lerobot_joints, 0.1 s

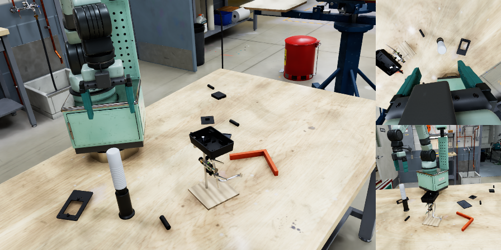R joints -15 10 4 118 -1 52 14, 357 93 339, 0 0 -100, 10 -100 0, 94. Camera 1174 269 727, -87 2 -49, 7 99 -9
{"j1.pos": -15.1, "j2.pos": 10.0, "j3.pos": 4.4, "j4.pos": 118.5, "j5.pos": -1.1, "j6.pos": 51.5, "j7.pos": 14.4, "grip.pos": 100}

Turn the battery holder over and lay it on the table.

{"j1.pos": -20.1, "j2.pos": 12.1, "j3.pos": 7.6, "j4.pos": 116.1, "j5.pos": -2.2, "j6.pos": 51.9, "j7.pos": 18.6, "grip.pos": 100}
